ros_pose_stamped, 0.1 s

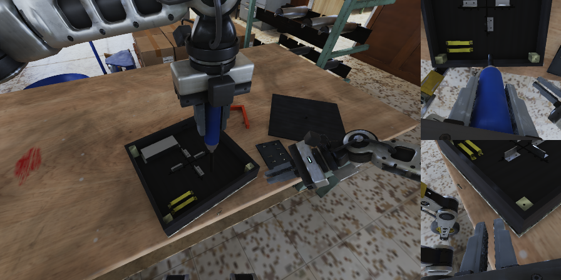R 364 -171 834, -1 80 -61, 99 9 10, 10. L 364 -7 1032, 0 0 -100, 34 -94 0, 31. Base. Head -1 48. Camera 119 -1 1265, 67 -1 -75, -1 -100 0
right_pose: {position: {x: 0.3642, y: -0.1715, z: 0.8344}, orientation: {x: -0.588, y: -0.676, z: -0.331, w: 0.295}}
right_gripper: {position: 0.0096}
left_pose: {position: {x: 0.3638, y: -0.0073, z: 1.0324}, orientation: {x: 0.985, y: 0.171, z: 0.002, w: 0.000}}
left_gripper: {position: 0.0315}
base: {forward: 0.0000, left: 0.0000, turn_left: 0.000}
head: {pan: -0.014, tilt: 0.842}

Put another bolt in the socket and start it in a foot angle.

right_pose: {position: {x: 0.3924, y: -0.1989, z: 0.8310}, orientation: {x: -0.602, y: -0.733, z: -0.244, w: 0.205}}
right_gripper: {position: 0.0098}
left_pose: {position: {x: 0.3913, y: 0.0297, z: 1.0333}, orientation: {x: 0.985, y: 0.171, z: 0.003, w: -0.001}}
left_gripper: {position: 0.0005}
base: {forward: -0.0001, left: 0.0000, turn_left: 0.000}
